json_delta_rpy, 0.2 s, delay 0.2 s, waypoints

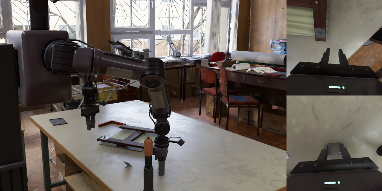R 507 -176 15, 0 0 -100, -69 -72 0, 39. L 385 319 111, 0 -1 -100, -86 -51 0, 29. Base. Camera -292 -1245 651, 54 82 -21, 84 -55 0

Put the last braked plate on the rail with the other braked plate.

{"right": {"position": {"x": -0.3, "y": -0.1, "z": -0.7}, "rotation": {"roll": -0.2, "pitch": -0.3, "yaw": 0.1}, "grip": 0.27}, "left": {"position": {"x": -0.7, "y": -0.4, "z": 0.5}, "rotation": {"roll": 0.0, "pitch": 0.0, "yaw": 0.4}, "grip": 0.36}, "base": {"forward": -0.3, "left": 0.0, "turn_left": 0.0}}
